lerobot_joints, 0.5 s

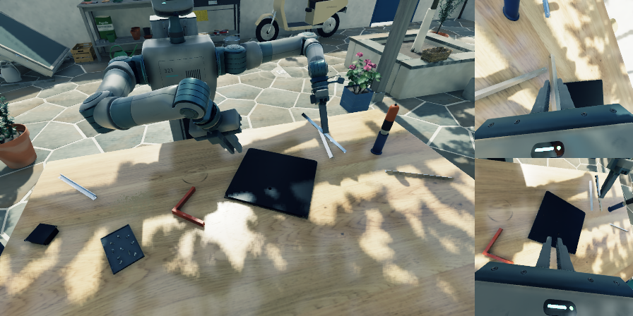R joints 94 5 -71 62 -66 96 -98, 625 110 263, -31 42 -85, 37 88 30, 13. L joints 91 111 -91 133 74 -57 -86, 425 551 117, 58 -1 -82, 75 -40 53, 20. Torso joints 580. Base. Camera 1226 -19 743, -75 17 -64, 24 97 -3
{"right_j1.pos": 94.4, "right_j2.pos": 5.2, "right_j3.pos": -71.0, "right_j4.pos": 61.6, "right_j5.pos": -65.9, "right_j6.pos": 96.3, "right_j7.pos": -98.4, "right_grip.pos": 10, "left_j1.pos": 90.8, "left_j2.pos": 110.6, "left_j3.pos": -91.4, "left_j4.pos": 133.4, "left_j5.pos": 74.2, "left_j6.pos": -57.0, "left_j7.pos": -86.4, "left_grip.pos": 16, "t1.pos": 579.8, "forward.pos": 0.0, "left.pos": 0.0, "turn_left.pos": 0.0}

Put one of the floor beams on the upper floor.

{"right_j1.pos": 86.2, "right_j2.pos": 10.1, "right_j3.pos": -68.1, "right_j4.pos": 73.9, "right_j5.pos": -64.4, "right_j6.pos": 84.3, "right_j7.pos": -89.0, "right_grip.pos": 10, "left_j1.pos": 91.3, "left_j2.pos": 100.8, "left_j3.pos": -91.6, "left_j4.pos": 134.0, "left_j5.pos": 92.8, "left_j6.pos": -45.5, "left_j7.pos": -85.0, "left_grip.pos": 0, "t1.pos": 577.8, "forward.pos": 0.0, "left.pos": 0.0, "turn_left.pos": 0.0}
